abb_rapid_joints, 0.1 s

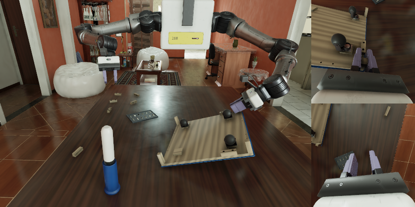R joints 33 79 -45 124 61 -60 -149, 457 -382 228, 48 13 -86, 26 -96 0, 34. L joints 63 42 -84 77 126 -64 90, 539 170 134, -21 -75 -63, -96 27 0, 13. Torso joints 379. Base. Camera 1294 -165 466, -92 -1 -39, -1 100 1
T_ROB_R: MoveAbsJ [33.1,78.6,-45.1,124.1,60.6,-59.6,-148.8], vmax, fine, tool0;
T_ROB_R: g_MoveTo 33.7;
T_ROB_L: MoveAbsJ [62.9,41.7,-84.0,76.9,126.3,-64.0,90.1], vmax, fine, tool0;
T_ROB_L: g_MoveTo 13.0;
Set_torso [378.9];
Set_base [0.0,0.0,0.0];

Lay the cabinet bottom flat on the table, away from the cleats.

T_ROB_R: MoveAbsJ [33.1,78.5,-45.1,124.1,60.5,-59.7,-148.7], vmax, fine, tool0;
T_ROB_L: MoveAbsJ [62.7,41.9,-83.7,76.5,127.0,-64.6,90.3], vmax, fine, tool0;
T_ROB_L: g_MoveTo 0.0;
Set_base [0.0,0.1,0.0];
